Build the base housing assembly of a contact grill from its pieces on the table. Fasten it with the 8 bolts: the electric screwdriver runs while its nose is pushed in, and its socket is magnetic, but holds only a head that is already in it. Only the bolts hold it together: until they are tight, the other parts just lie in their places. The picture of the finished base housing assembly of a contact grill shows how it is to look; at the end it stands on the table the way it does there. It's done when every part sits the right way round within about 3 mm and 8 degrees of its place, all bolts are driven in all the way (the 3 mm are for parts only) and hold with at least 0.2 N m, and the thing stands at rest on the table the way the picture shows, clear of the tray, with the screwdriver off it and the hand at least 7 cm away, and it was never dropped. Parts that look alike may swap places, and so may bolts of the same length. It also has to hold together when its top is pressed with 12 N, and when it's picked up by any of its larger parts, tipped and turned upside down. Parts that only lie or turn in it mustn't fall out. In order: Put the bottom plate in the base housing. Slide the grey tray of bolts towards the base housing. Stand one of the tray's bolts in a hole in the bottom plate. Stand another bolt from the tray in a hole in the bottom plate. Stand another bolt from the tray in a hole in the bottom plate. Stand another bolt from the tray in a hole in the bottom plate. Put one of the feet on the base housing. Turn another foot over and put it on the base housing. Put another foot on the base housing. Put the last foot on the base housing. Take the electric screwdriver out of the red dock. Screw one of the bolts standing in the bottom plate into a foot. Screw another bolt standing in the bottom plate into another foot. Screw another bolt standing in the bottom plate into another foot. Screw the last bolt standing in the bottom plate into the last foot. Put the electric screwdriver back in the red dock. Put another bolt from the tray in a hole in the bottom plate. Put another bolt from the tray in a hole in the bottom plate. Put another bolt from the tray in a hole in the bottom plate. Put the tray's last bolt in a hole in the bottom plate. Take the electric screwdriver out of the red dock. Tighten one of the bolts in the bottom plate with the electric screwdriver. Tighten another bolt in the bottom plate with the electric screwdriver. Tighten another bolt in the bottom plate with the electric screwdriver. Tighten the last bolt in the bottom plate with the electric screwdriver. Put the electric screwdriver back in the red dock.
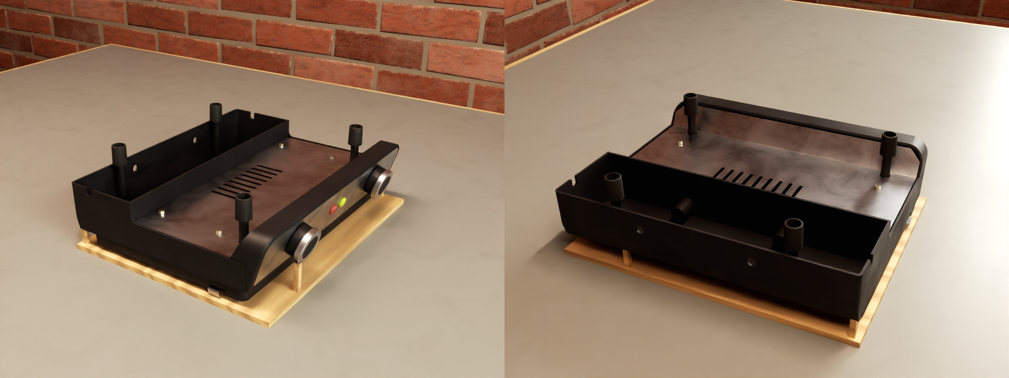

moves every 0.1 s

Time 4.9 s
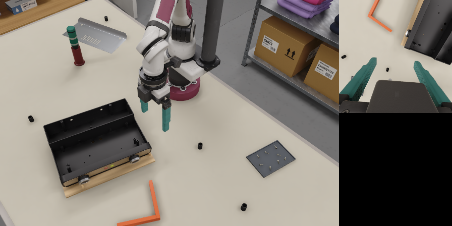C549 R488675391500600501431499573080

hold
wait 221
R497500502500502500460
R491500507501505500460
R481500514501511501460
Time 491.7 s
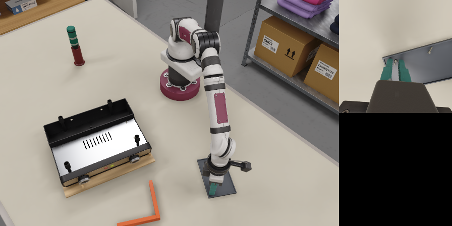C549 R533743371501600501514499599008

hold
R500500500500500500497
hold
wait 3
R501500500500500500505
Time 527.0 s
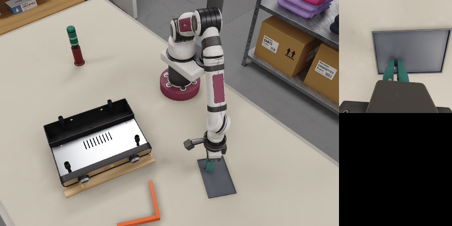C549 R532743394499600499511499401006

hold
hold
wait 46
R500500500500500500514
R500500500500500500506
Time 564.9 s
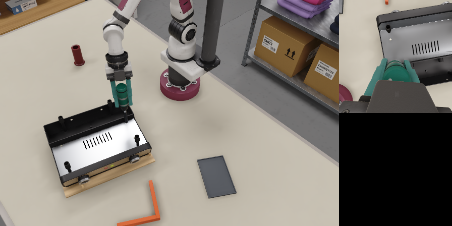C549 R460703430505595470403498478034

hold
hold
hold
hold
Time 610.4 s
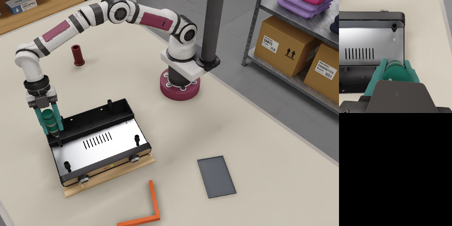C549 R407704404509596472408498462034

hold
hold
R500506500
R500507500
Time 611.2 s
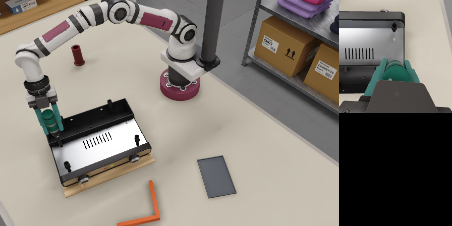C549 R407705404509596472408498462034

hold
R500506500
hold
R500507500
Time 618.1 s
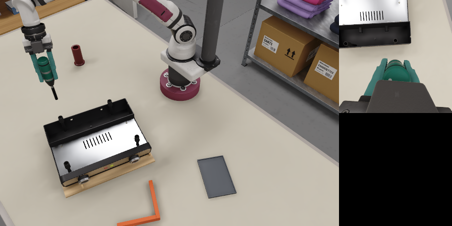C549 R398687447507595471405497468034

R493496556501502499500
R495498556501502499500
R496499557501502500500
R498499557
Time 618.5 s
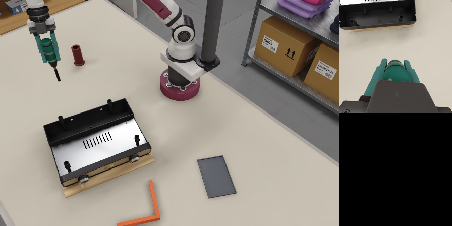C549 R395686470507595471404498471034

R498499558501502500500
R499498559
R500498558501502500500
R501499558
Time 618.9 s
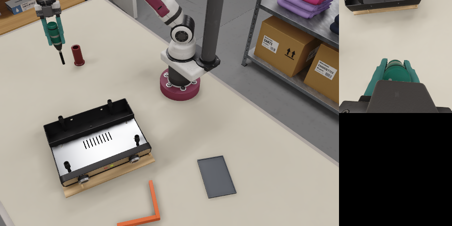C549 R395686493506596471404498473034

R502500557500502500500
R502501557
R502500556501502500500
R502501552
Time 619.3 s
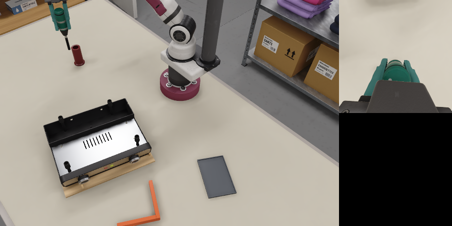C549 R396686516505595470403498476034

R503506541501502500500
R502512529
R500515516
R499513507
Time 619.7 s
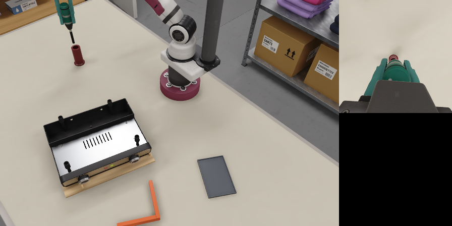C549 R396690529505596471403498477034

R500507502
hold
hold
hold
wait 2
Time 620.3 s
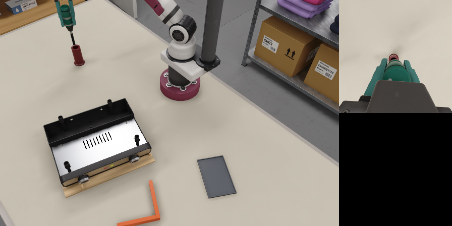C549 R396692529505596471403498477034

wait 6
R500503500
R501512501
R502521501
R501528501
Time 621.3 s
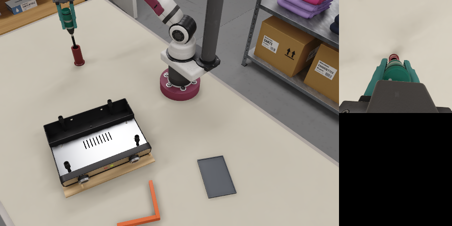C549 R396695530505596471403498477034

R500531500
R500531500
R500527500
R500521501
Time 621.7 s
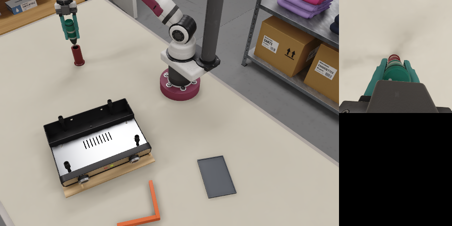C549 R396710530505596471403498477034

R500517501
R500514501
R500511500
hold
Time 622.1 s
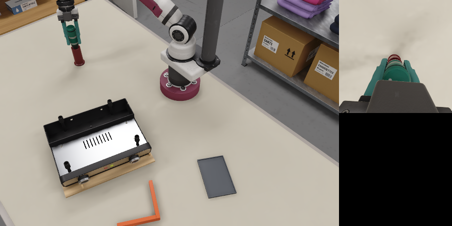C549 R396716530505596471403498477034

R500501500
hold
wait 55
R500500500501500500526
hold
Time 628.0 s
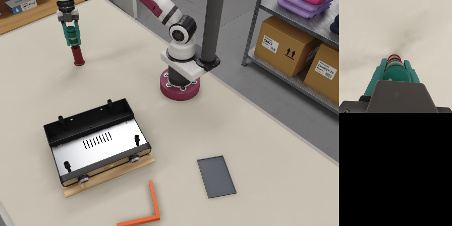C549 R397717530505596472403498477034

hold
hold
hold
hold
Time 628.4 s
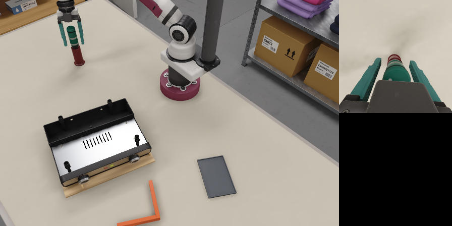C549 R396716530505596472403498477060

R500498500
R500491500
R500483499
R500474499
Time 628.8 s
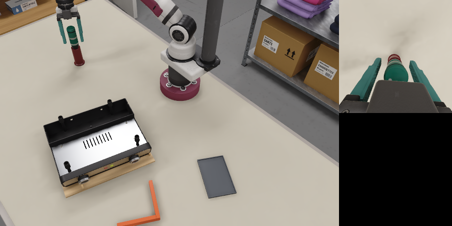C549 R396712530504596472403498477060

R500467500
R501465500499500499500
R501465500
R500465500
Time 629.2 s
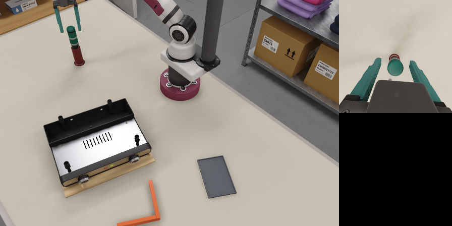C549 R397697530505596472403498477060

R499468500
R499477500
R499486500
R500494500
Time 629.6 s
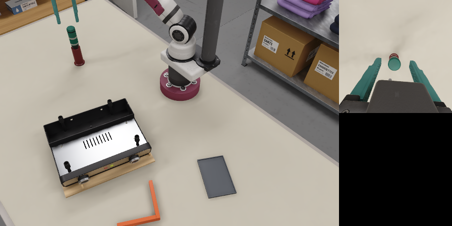C549 R396688530505596472403498477060

R500498500
hold
hold
hold
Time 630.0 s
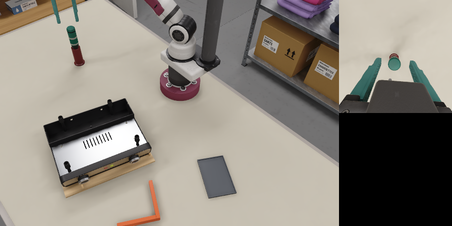C549 R396688530505596471403498477060

hold
hold
hold
hold
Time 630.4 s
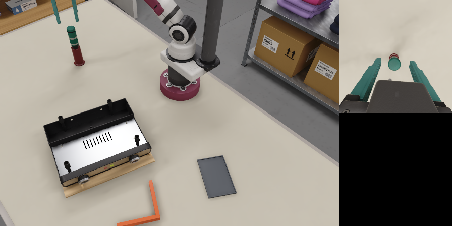C549 R396688530505596471403498477060

done
